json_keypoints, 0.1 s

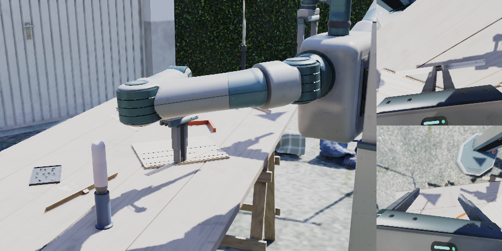R 352 -528 329, 0 0 -100, 0 100 0, 128. L 449 261 74, 0 0 -100, 13 99 0, 17. Base. Camera -403 1419 618, 55 -78 -29, -82 -57 -2
{"right": {"points": [352.1, -528.3, 449.1, 352.0, -602.1, 329.0, 351.9, -454.1, 329.2]}, "left": {"points": [448.9, 260.9, 193.9, 451.3, 279.1, 73.9, 446.4, 242.5, 73.9]}, "base": [0.0, 0.0, 0.000]}

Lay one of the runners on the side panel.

{"right": {"points": [352.5, -528.5, 448.9, 352.4, -602.2, 328.7, 352.3, -454.2, 329.1]}, "left": {"points": [480.4, 226.0, 194.2, 478.2, 235.8, 74.2, 482.3, 216.1, 74.2]}}
